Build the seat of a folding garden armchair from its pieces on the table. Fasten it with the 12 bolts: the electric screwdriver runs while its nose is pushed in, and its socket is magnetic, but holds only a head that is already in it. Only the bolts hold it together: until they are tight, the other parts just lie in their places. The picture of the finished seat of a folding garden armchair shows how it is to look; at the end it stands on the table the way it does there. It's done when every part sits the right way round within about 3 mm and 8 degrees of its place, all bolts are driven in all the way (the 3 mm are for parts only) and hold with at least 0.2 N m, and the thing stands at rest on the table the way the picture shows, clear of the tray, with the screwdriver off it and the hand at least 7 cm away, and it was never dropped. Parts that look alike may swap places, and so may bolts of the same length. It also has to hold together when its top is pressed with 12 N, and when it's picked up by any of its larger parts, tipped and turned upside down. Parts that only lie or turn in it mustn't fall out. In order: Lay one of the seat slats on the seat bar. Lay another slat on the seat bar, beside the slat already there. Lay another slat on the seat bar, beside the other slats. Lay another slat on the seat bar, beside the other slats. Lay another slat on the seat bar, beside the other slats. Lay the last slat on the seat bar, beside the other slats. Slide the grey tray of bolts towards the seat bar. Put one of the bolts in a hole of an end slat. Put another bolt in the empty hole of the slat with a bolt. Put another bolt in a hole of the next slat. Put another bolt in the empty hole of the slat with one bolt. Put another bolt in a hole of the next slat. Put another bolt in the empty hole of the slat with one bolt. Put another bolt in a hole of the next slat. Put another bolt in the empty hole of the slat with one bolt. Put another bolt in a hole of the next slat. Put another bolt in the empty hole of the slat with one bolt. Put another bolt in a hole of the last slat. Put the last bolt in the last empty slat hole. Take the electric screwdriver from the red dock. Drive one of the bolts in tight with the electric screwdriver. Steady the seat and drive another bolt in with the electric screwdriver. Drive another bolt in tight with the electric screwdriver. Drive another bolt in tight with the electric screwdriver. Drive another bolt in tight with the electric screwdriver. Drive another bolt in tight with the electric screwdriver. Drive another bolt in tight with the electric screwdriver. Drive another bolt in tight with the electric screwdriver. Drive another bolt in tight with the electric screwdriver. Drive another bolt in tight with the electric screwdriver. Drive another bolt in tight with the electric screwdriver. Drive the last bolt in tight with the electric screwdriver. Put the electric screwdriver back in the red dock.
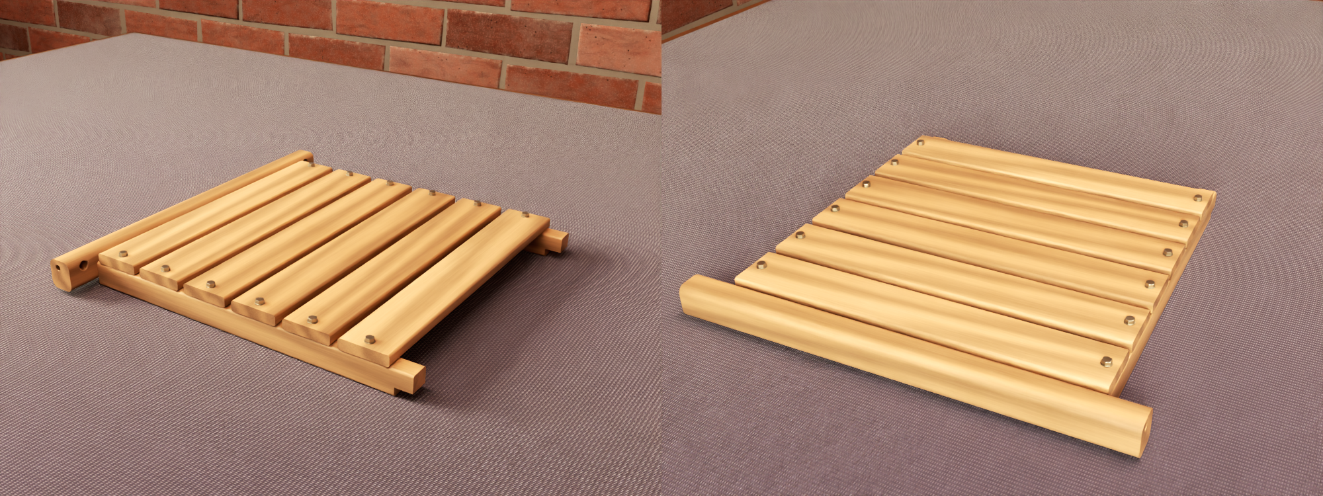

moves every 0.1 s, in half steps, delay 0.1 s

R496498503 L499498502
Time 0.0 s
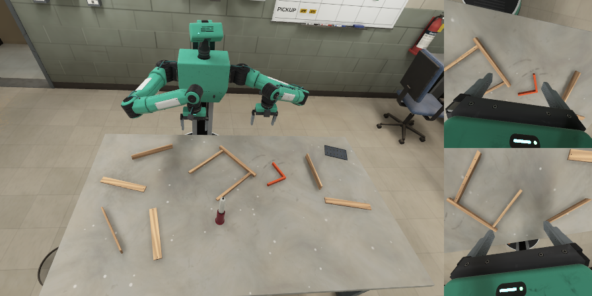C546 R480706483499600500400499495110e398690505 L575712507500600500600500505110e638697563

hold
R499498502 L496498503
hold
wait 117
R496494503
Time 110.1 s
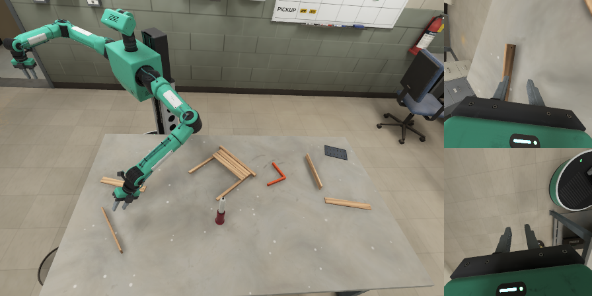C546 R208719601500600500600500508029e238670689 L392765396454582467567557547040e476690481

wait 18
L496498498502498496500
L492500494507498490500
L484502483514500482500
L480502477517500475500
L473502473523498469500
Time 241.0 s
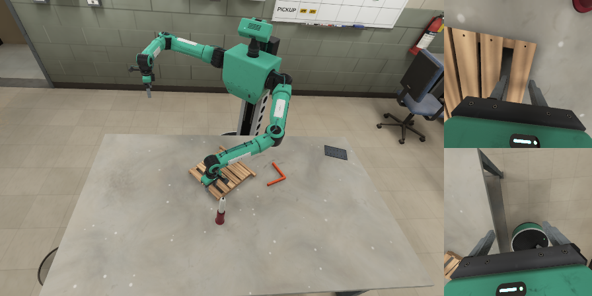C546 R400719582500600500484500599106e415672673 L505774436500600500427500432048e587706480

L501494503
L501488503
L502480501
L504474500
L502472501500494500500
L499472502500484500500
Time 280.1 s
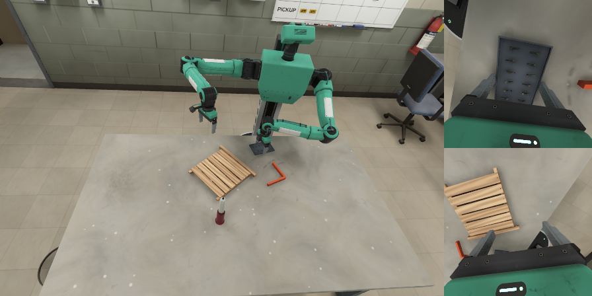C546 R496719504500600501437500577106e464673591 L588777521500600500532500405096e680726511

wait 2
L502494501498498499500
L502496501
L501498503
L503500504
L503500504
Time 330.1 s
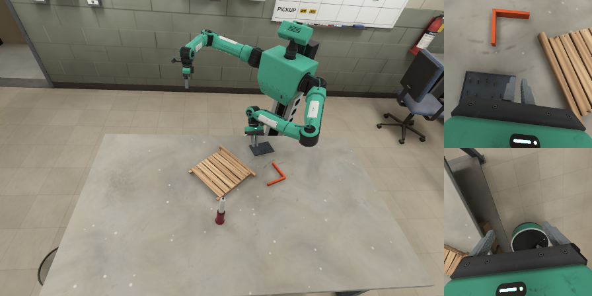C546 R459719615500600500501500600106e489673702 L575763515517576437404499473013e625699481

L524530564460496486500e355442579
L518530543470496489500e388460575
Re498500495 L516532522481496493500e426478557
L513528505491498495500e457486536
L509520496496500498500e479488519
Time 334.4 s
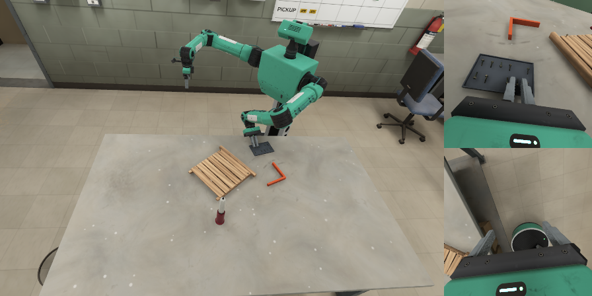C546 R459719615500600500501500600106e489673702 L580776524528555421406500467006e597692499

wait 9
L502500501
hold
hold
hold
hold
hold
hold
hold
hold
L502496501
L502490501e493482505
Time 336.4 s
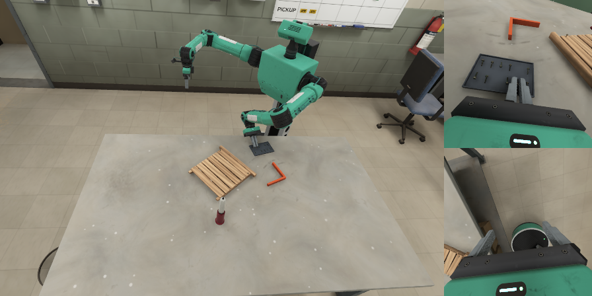C546 R459719615500600500501500600106e489673702 L580776524528556422406500467006e597692499

L503480499
L502468496502500501500
L494460486507500504500
L485458472513500505500
L473460457523498507500e555446458
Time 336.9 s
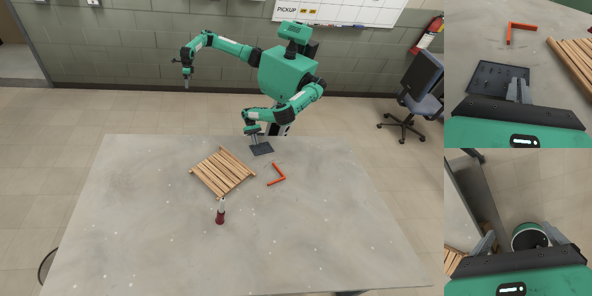C546 R459719615500600500501500600106e489674702 L577767520526562426406501467006e601682496

L460462442532498512500
L448466435539498515500
L440474433545498518500
L430484440548498520500e575494459
L421492448550500521500
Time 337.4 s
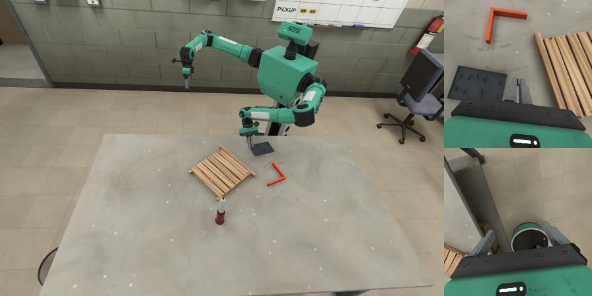C546 R459719615500600500501500600106e489674702 L563761504518587453406501465006e623674483

L412498457550500521500
L405502463552498522500
L400504472551496524500
L399504482551496524500e482552504
L397504495549498523500
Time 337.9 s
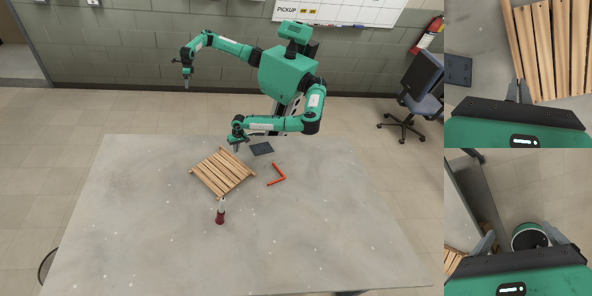C546 R458719615500600500501500600106e489673702 L534761495498600503407499462006e626684480

L394504506547498522500
L401508515542498519500
L417512514535498515500
L442518513525498513500
L470522511514498507500
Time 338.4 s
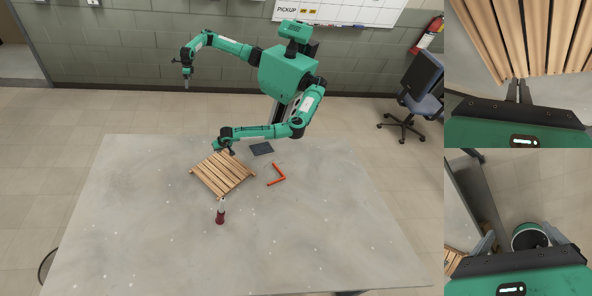C546 R458720615500600500501500600106e489673702 L512764497484593534408498461006e614698488

L488520510507500504500
L499514506
L502508505
hold
hold
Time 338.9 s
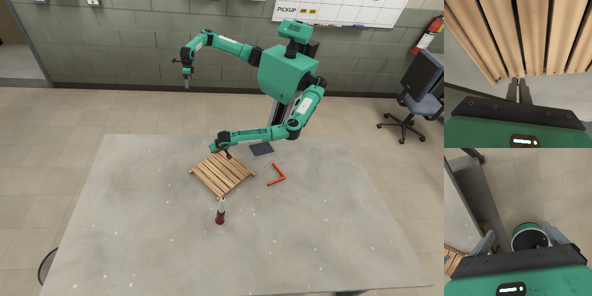C546 R459719615500600500501500600106e489673702 L511767498483592536408498461006e612701489

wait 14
L504500500
L505502498
L507506499
L504506500
L504506500
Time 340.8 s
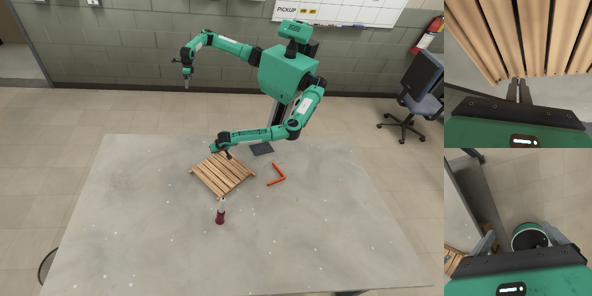C546 R459719615500600500501500600106e489673702 L511768498483592536408498461006e612702489

L503506499
L502506501
hold
L504500502
L504500502
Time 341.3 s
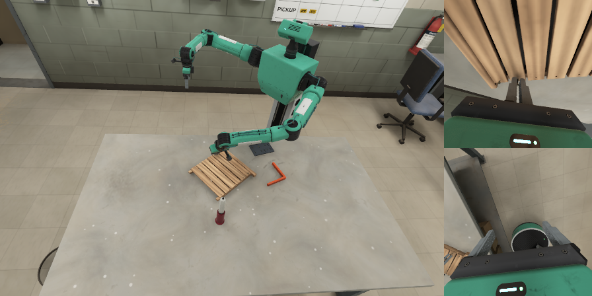C546 R458719615500600500501500600106e489673702 L511770498483592536408498461006e612703489

hold
L501500503
hold
L501500503
L502500501
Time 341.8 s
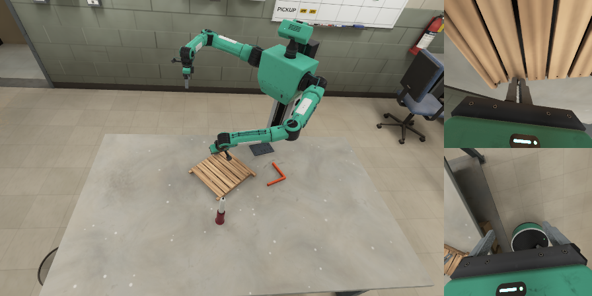C546 R458719615500600500501500600106e489673702 L511770498483592536408498461006e612703490

L504502502
L504502502
L503502499
hold
L504500500
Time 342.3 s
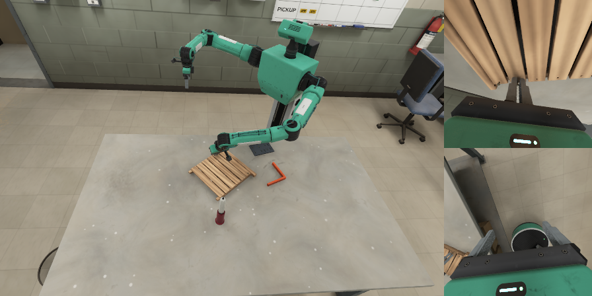C546 R459719615500600500501500600106e489673702 L511771498483592536408499461006e612704490

hold
L504498500
L504496500500500500514
L504498502500500500512
hold
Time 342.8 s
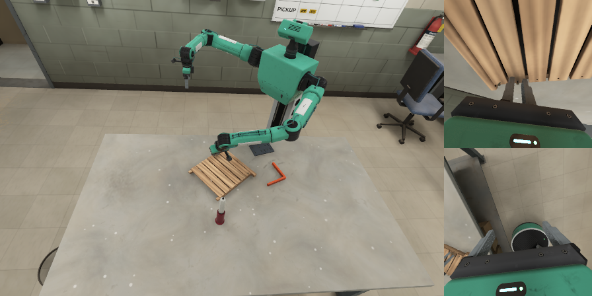C546 R459719615500600500501500600106e489673702 L511771498483592536408499461018e612704490

hold
L503494499
L503490499
L503488499
L504488502
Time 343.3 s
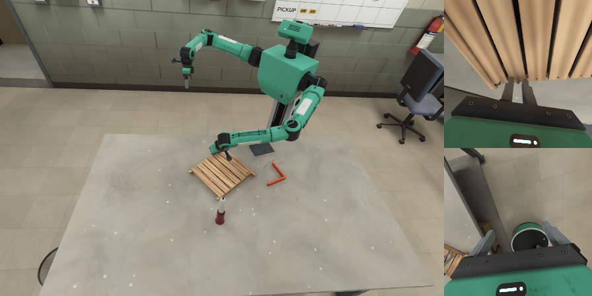C546 R459719615500600500501500600106e489673702 L511770498483592536408499461018e612703489

L504488502
hold
hold
hold
hold
Le493660557
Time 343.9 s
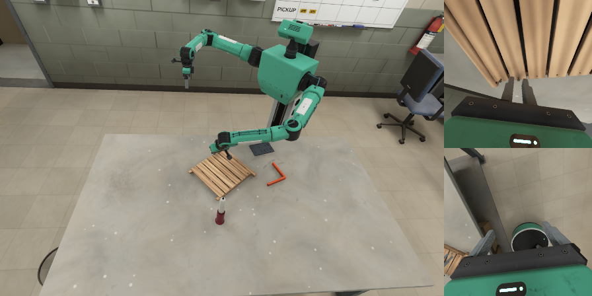C546 R459719615500600500501500600106e489673702 L511768499483592536408498461018e613703489

hold
hold
hold
hold
hold
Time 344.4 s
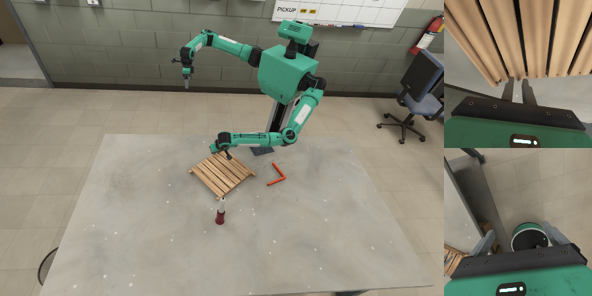C546 R459719615500600500501500600106e489673702 L511769498483592536408499461018e613723496

hold
L503494499
L503490499
L506484505498500499500
L517478515493500496500
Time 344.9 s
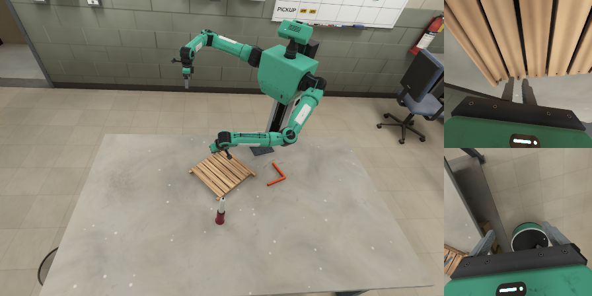C546 R459719615500600500501500600106e489673702 L512767499484592536408499461018e613722496

L532476530485500495500
L548476547476500490500
L560482558467500485500
L569486567462500483500
L577490564460498482495
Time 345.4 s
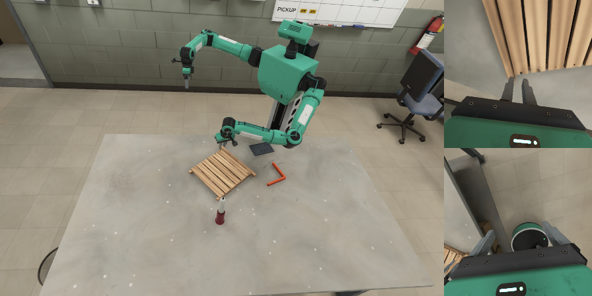C546 R459719615500600500501500600106e489673702 L526762514495600507408498461018e619722491

L585492557458498481500e504480488
L594492545457500478500e498450481
L601492536455500477500e491422478
L604492528455498477500e484408483
L607496523455498477500e474406494
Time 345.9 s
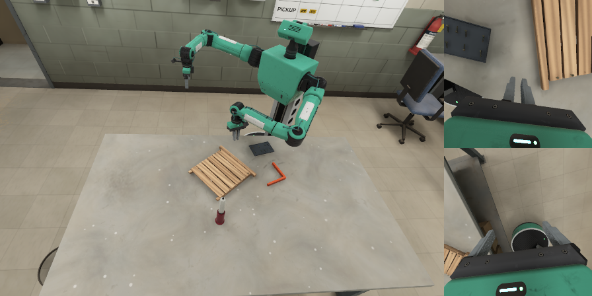C546 R459719615500600500501500600106e489673702 L552760524513593467408498460013e619707486

L608500517455498477500e467406503
L608506508457498478500e462412512
Re498504495 L609512497459498479500e460418518
L612518483461498480500e459426524
Re498506495 L607522476464498482500e460440529
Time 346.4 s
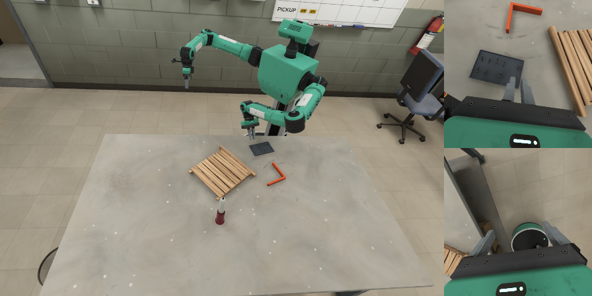C546 R458719615500600500501500600106e489672702 L581763524528570435408499460013e610684489

L591522475468498484500e455452535
L570528477475496487500e465482529
L547526479484498492500
L530526481
L514518485496498498500
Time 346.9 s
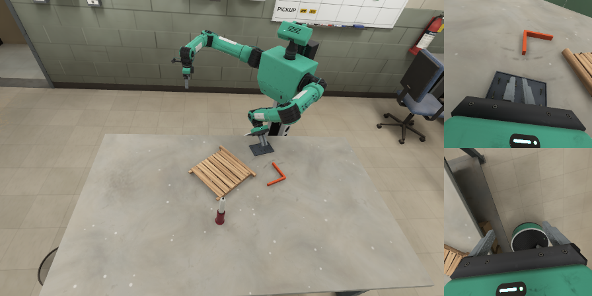C546 R458719615500600500501500600106e489674702 L595771518534557425409500459013e604680494

L505512491
L501504498500500500500
hold
hold
hold
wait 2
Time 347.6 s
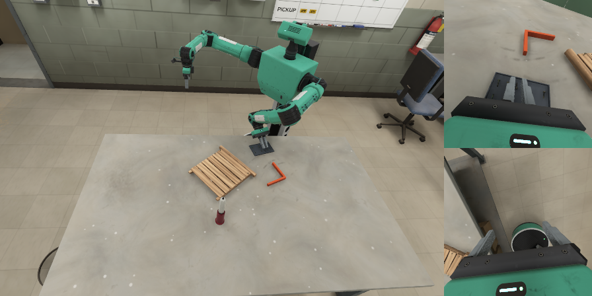C546 R459719615500600500501500600106e489674702 L594772517534556425409500459013e604681494

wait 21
L502502501
L502506501500496500500
L502508501
L500508500500496500500
L500508500
L502508501500498500500
